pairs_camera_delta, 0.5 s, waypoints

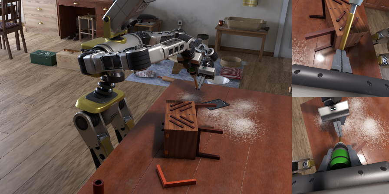R 231 -130 1675, 27 54 80, 86 23 -45, 37. L 277 -51 1803, -39 86 -32, -87 -23 45, 2. Base. Camera 885, 2 -91 -41

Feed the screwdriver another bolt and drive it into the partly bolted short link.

R: position x=+3 y=+6 z=+8 rotation rx=+0.1 ry=+0.0 rz=-0.1 grip=-37 | L: position x=-1 y=-1 z=-2 rotation rx=-0.3 ry=+0.0 rz=+0.2 grip=-2
